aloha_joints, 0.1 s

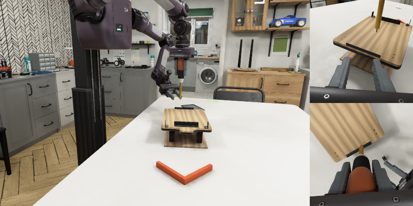R joints 109 10 -114 94 -68 17 91, 463 -5 271, 0 -1 -100, -99 13 0, 34. L joints 50 55 -125 106 47 -2 -129, 412 90 127, 68 -68 -29, -71 -71 -1, 36. Torso joints 818. Base. Camera 778 -1045 395, -39 89 -25, 92 40 1
[0.865, 0.962, -2.176, 1.850, 0.822, -0.037, -2.247, 0.32, 1.908, 0.173, -1.997, 1.645, -1.189, 0.299, 1.584, 0.31, 0.818, 0.000, 0.000, 0.000]

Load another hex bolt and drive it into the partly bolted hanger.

[0.940, 1.052, -2.168, 1.945, 0.656, -0.103, -2.271, 0.45, 1.948, 0.285, -2.037, 1.712, -1.178, 0.303, 1.450, 0.00, 0.817, 0.000, 0.000, 0.000]
